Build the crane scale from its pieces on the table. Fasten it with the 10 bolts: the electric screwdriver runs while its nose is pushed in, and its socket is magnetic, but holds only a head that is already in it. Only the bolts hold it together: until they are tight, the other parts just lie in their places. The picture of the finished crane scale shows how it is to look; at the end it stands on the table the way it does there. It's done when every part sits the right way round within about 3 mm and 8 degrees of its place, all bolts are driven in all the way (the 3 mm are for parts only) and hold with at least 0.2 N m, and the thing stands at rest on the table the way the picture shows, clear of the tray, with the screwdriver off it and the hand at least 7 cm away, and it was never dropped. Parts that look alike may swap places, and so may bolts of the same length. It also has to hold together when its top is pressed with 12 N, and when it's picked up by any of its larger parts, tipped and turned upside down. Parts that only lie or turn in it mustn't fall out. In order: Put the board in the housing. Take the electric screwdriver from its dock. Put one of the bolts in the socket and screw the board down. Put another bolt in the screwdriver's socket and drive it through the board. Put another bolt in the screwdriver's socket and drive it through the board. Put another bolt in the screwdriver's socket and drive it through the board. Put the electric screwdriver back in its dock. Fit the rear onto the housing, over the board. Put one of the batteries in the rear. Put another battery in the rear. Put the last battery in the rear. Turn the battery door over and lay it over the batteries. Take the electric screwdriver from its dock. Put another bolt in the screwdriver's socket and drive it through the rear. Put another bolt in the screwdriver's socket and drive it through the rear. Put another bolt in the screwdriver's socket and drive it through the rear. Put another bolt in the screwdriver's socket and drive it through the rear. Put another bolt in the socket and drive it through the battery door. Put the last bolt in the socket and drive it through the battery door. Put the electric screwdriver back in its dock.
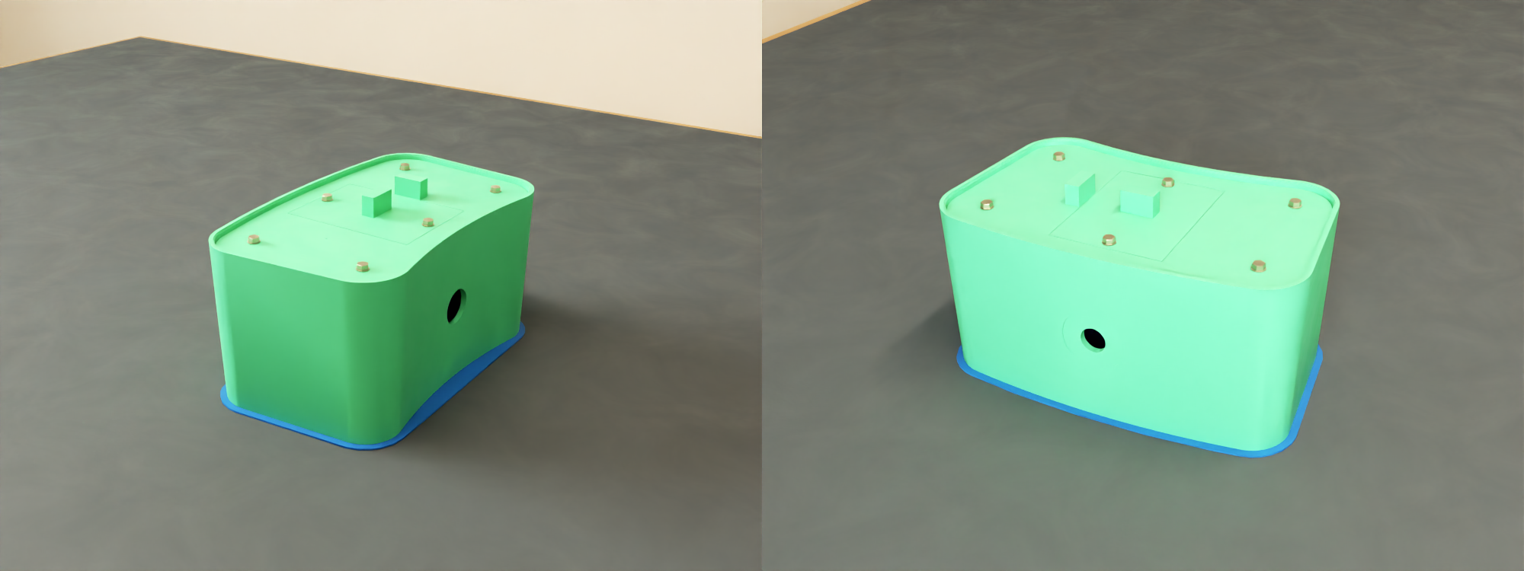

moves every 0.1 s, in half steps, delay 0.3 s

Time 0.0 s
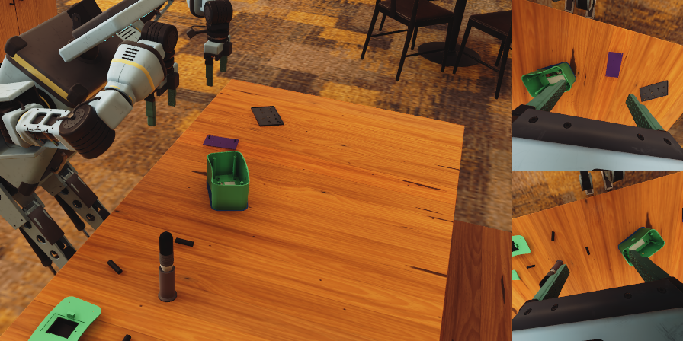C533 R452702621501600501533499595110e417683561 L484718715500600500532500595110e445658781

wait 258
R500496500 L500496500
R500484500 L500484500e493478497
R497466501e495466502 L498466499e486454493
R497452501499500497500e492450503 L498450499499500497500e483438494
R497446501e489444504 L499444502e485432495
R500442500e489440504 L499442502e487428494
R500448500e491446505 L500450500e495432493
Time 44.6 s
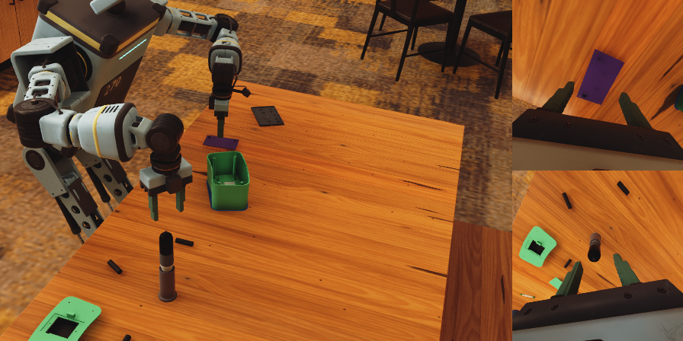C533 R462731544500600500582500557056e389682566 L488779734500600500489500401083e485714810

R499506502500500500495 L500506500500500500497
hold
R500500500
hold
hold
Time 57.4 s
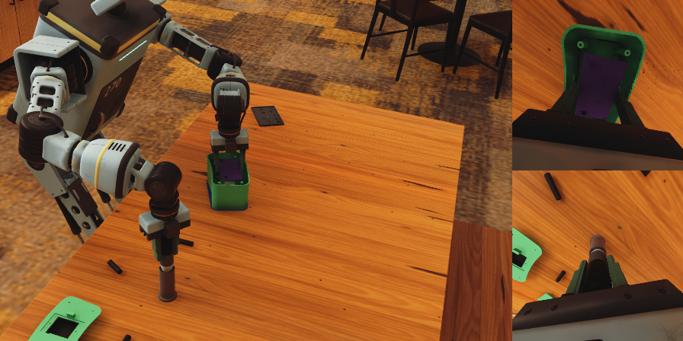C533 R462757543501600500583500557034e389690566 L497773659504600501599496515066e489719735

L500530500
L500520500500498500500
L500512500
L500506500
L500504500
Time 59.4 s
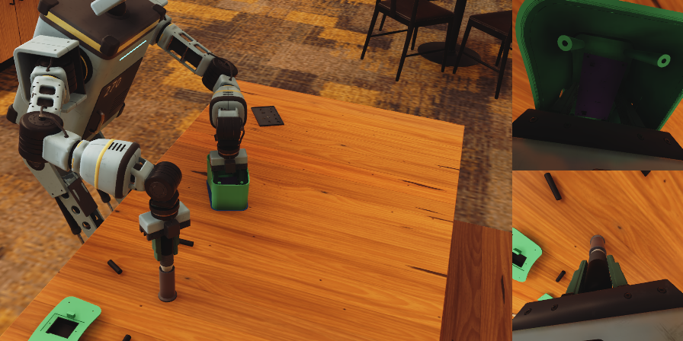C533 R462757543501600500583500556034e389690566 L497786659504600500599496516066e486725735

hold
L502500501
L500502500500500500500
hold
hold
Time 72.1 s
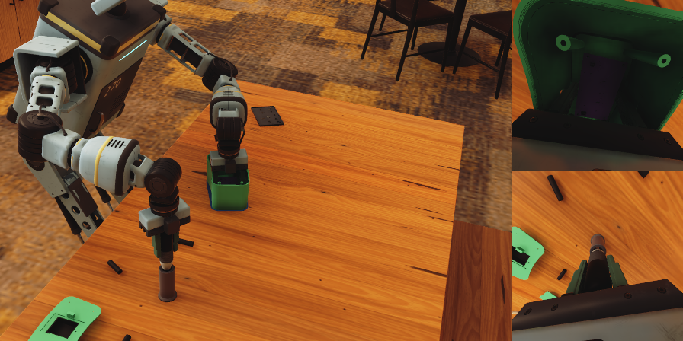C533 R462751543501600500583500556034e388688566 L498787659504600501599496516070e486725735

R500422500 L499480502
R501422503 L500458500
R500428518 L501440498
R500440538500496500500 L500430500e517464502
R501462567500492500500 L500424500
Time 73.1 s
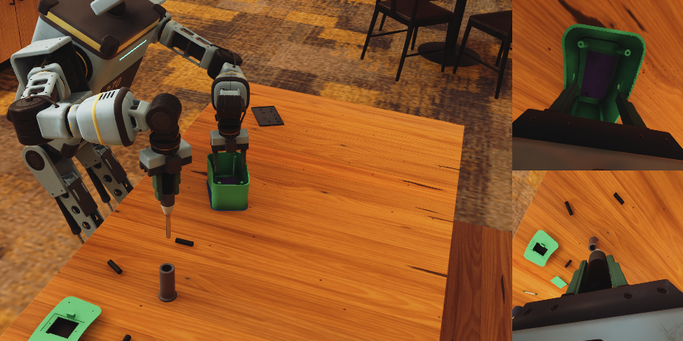C533 R462719560501600499579500561034e386678566 L498764659504600500599496516070e490712735

R505496609500482500500e522488506 L525484590499460502500e533498585
R509496606502480501500 L524500598499456502496e531494597
R511494605502480501500 L526510599500452500500
R514492604502482501500 L525510596500450500494
R519498604502482501500e558480519 L524516598499448502500
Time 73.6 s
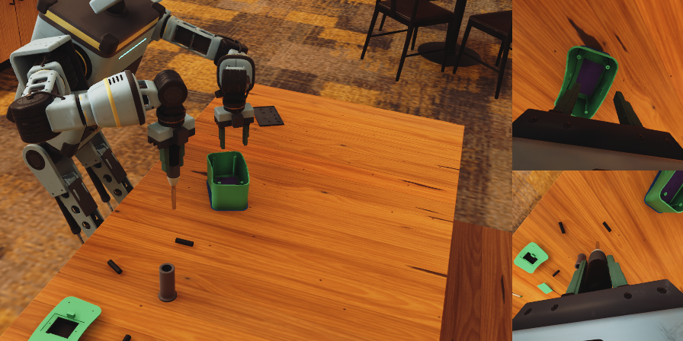C533 R463719588501600499568500573034e390677567 L501753674503600500591497541058e497710753

R524498603500480500500 L528516598497446501495e496512596
R526496603500478500500 L527518600499444502500
R529494601501478498500 L526516597499442502494
R534498596502480501500 L524520598499440502500
R539494594500480500500e579482549 L526516599500438500495
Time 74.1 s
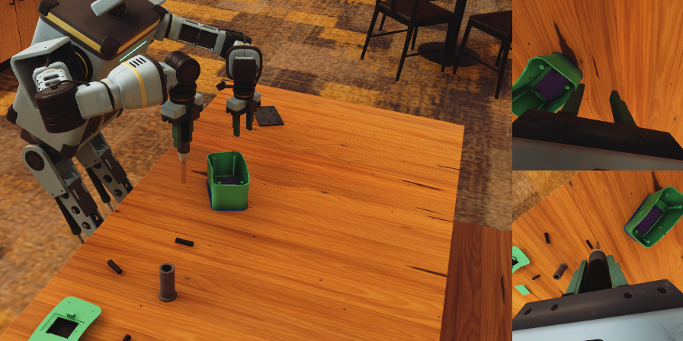C533 R468718617501600499553500585034e407671573 L509756701503600500561498579047e497714779

R543494594500480500500 L526516599500438500500
R548496594501480498500 L526518597499438502494
R551498591501482498500e573490569 L526520599499438502500
R554494590500482500500 L526514597500440500495e466490575
R555494589500482500500 L525514596500440500500
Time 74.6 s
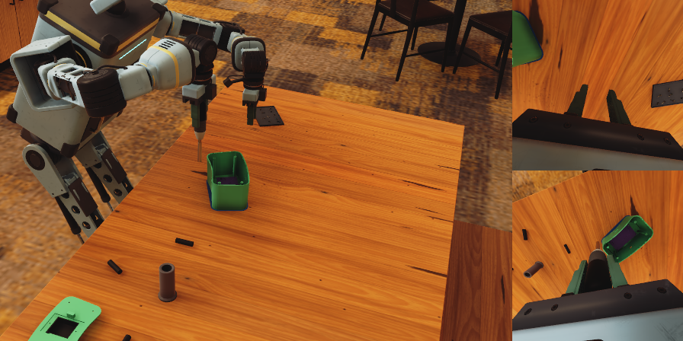C533 R478717643500600500536500593034e429668587 L515761728502600500508500600030e489715802

R558492588501484498500 L527510595498440499494
R558502583501486498500 L524518598499442502500
R558498581501486498500 L526514597500444500496
R554500577500486500500 L525516596500446500500
R548502572500488500500 L526516599500450500496
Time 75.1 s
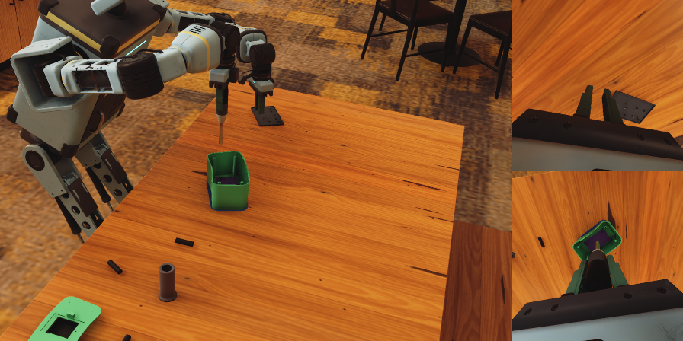C533 R493716668500600500520500598034e446667610 L522766754501600500452501588019e478712820

R537506553 L526516599500452500500
R524510534501496498500 L525514596500456500500
R512508512 L523512586500462500500e478480523
R504502502 L521512577500468500497
L516510563500476500500
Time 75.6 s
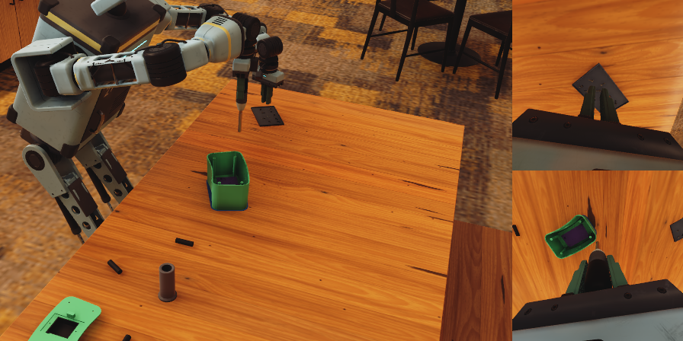C533 R505718686500600500511500599034e455669629 L529770782500600500416500554011e469708831

L511510552500482500500
L506504529500490500500
hold
hold
hold
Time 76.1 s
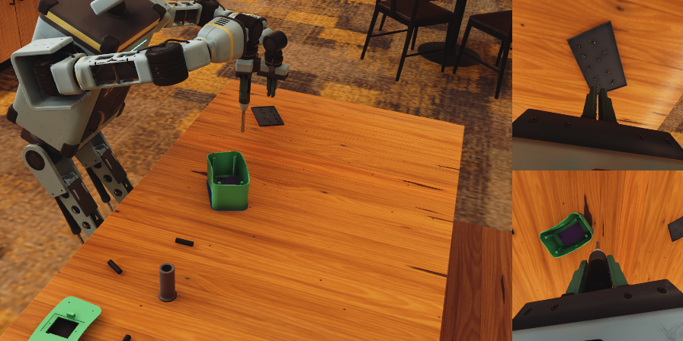C533 R506719687501600501510499600034e455669629 L534773800500600499405500532006e466706834

hold
hold
hold
hold
hold
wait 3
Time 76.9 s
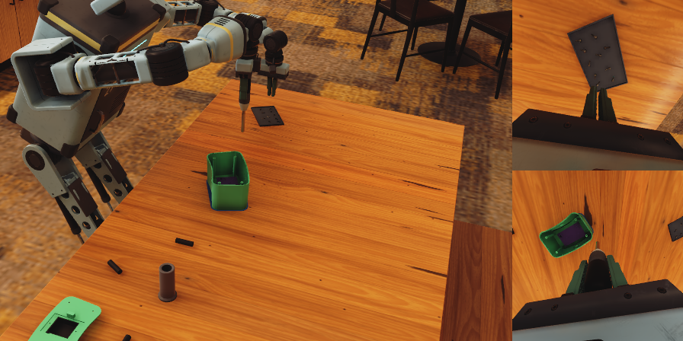C533 R506718687501600501510499600034e455669629 L534773800500600500405500532006e466706834

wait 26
L497508496500506500500
L495518493500514500500
L493522492500530500500
L492518489500550500500
L492518489500564500500
L493518492500570500500
L493518492500568500500
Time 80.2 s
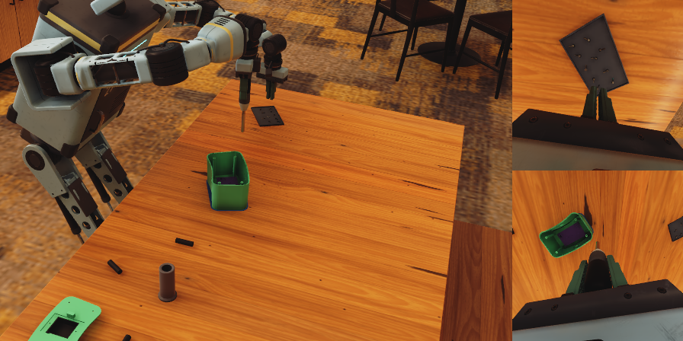C533 R506719687501600501510499600034e455669629 L532777798500600500415500553006e466707834

L493518492500562500500
L494516495500548500500
L494512495500532500500
L495508496500516500500
hold
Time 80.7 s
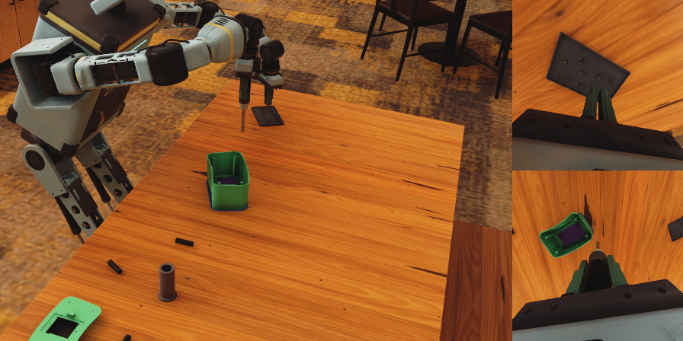C533 R506718687501600501510499600034e455669629 L531782796500600500458500591006e466708833

hold
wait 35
L500504500
L498514499
L496524498
L496528500
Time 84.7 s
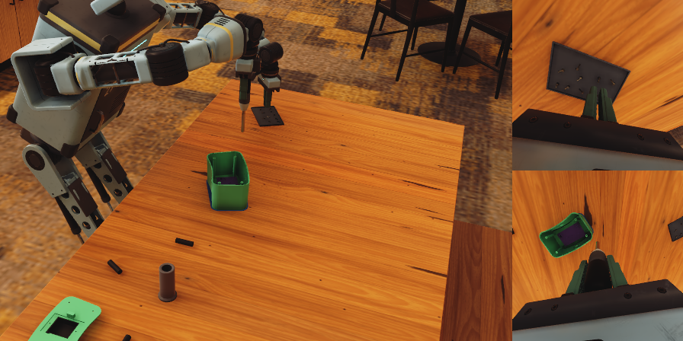C533 R506718687501600501510499600034e455669629 L530783795500600500465500594006e466709833

L498526499500498500500e504502497
L501520498
L501514498
hold
hold
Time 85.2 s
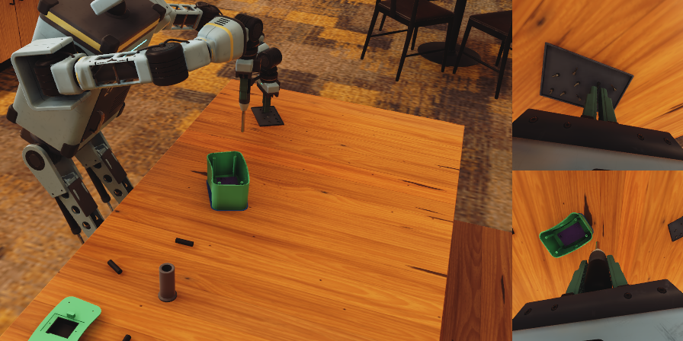C533 R506719687501600500510499600034e455669629 L530789795500600500464500593006e466710832

hold
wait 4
L499502502500500500495
hold
hold
hold
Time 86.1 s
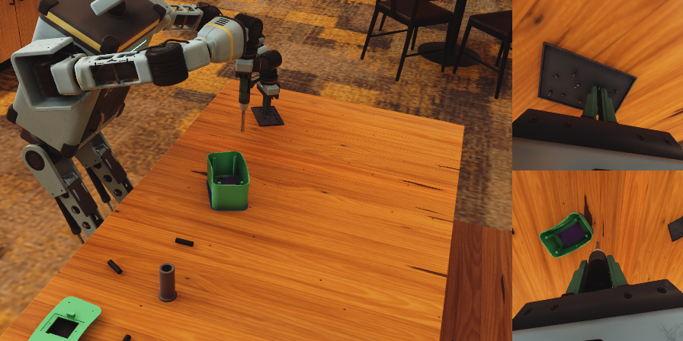C533 R506718687501600501510499600034e455669629 L530790795500600500464500593003e466711832

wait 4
L500500500
L500484500500498500500
L498460499500494500500
L496430494498488504500
L494412486495480511500
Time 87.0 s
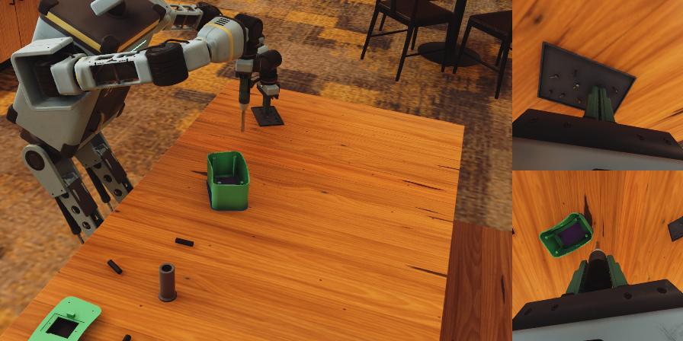C533 R506719687501600501510499600034e455669629 L529790795500600500464500593002e466710832

L491410464489474523500
L485420439482470533500
L481438415475468539500
L480458399469466541500
L478476389465466541500e531522464
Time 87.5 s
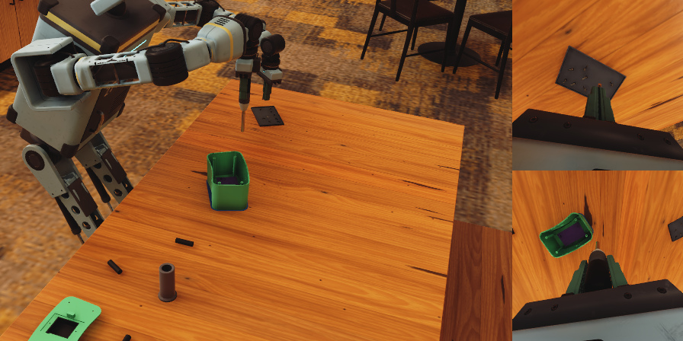C533 R506718687501600500510499600034e455669629 L528769789489599493448500586002e469707831

L478486385461464539500
L480490384458464537500
L483492383455464534500
L485492384455466529500
L486490387455468525500
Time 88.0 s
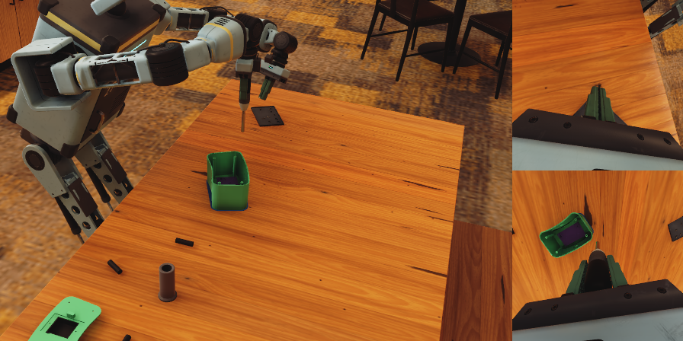C533 R506718687501600501510499600034e455669629 L522760761463581455423500564002e476714822

L486490391459470520500e490540489
L489492399464474516500
L492496421472482511500
L495498446482488505500
L496498471491492500500
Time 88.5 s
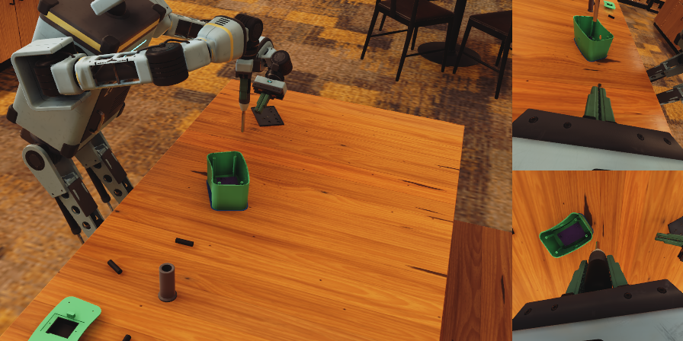C533 R506719687501600501510499600034e455669629 L519758730465546419408500539002e474725818

L497500492497498501500
L500500500
L500500500500500500500
hold
hold
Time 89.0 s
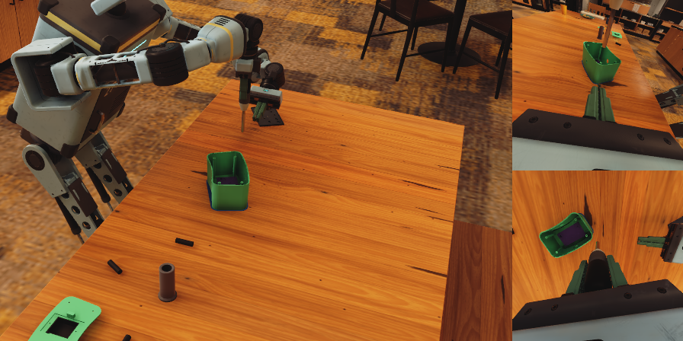C533 R506718687501600501510499600034e455669629 L517757720470535411405500532002e474729816

hold
L498502495
L492502480497500501500
L484500459492500503500
L479500439489500504500
L472500424487500505500e508526466
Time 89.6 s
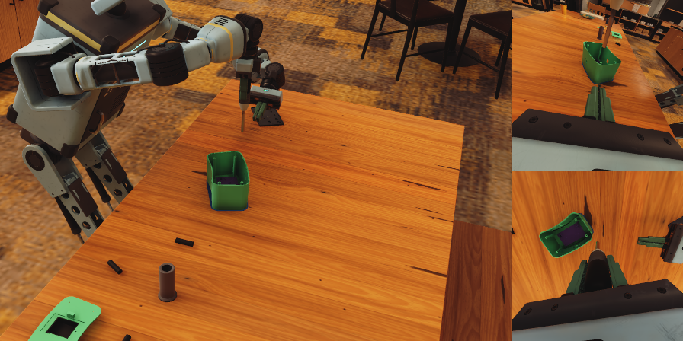C533 R506718687501600501510499600034e455669629 L517757719470535411405500532002e474729815

R501498498 L471500417485500504500
L471500417485500504500
R500498500 L471502422487500505500
L476500435487498505500
L483498452489498504500
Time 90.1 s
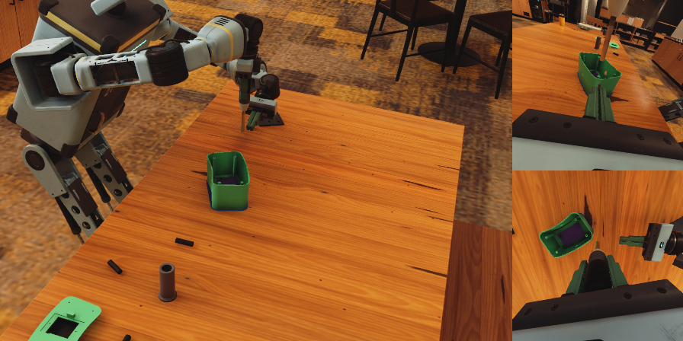C533 R506718687501600500510499600034e455669629 L511757700469523408405500532002e475737805

L490498471
L495500487
L499500497
hold
hold
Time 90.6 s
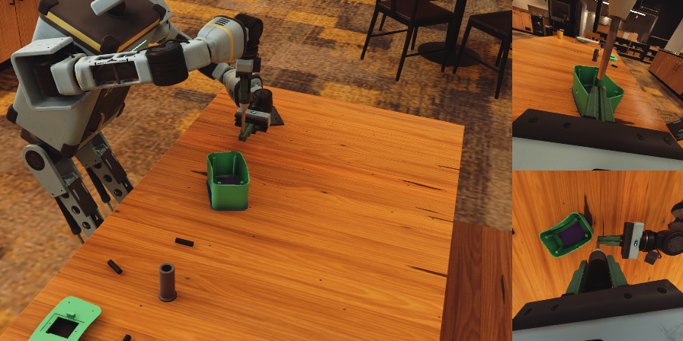C533 R506718687501600501510499600034e455669629 L506757687469514406405500532002e475743798

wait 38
L500498500500500500509
L502490501
L505482503
L505480503
L502484501500500500509
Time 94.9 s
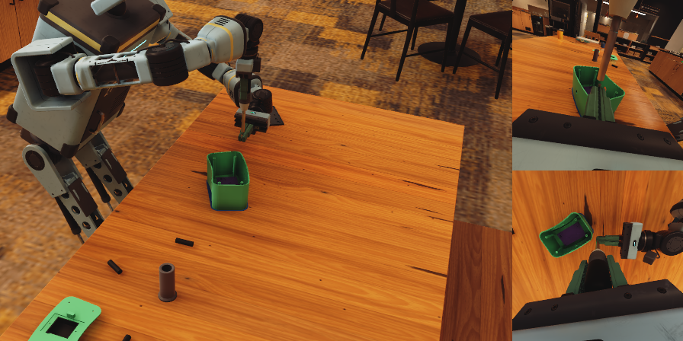C533 R506718687501600501510499600034e455669629 L506757687469515406405500532002e475742798

L500488500
L498488499497500501500
L498488499
L500488500
hold
